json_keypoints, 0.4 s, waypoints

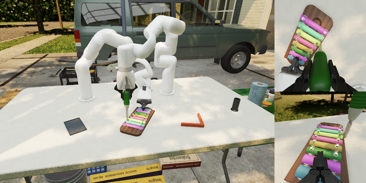R 342 67 805, 90 -27 -33, -29 -96 0, 0. L 420 -54 935, 2 1 -100, 0 -100 -1, 35. Camera 1308 -144 1360, -90 16 -41, 17 99 0
{"right": {"points": [233.5, 99.1, 844.9, 344.8, 76.5, 804.9, 339.1, 57.4, 804.8]}, "left": {"points": [418.2, -55.2, 1055.3, 420.1, -81.7, 935.1, 420.0, -26.3, 935.6]}}

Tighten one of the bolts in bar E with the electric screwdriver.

{"right": {"points": [233.4, 97.7, 841.1, 344.3, 75.3, 799.9, 338.7, 56.1, 799.9]}, "left": {"points": [419.0, -55.7, 1057.1, 421.0, -64.6, 937.1, 421.0, -44.6, 937.2]}}
